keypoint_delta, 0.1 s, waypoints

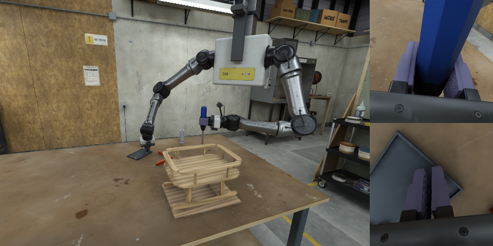R -254 498 1140, -12 95 28, 92 0 39, 6. L 101 234 960, -99 1 17, 17 -1 99, 32. Base. Camera 519, 1 25 97, 100 -3 0

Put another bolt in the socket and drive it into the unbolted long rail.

R479501506507500508519500500 L500500500499500489502501511 B500500500
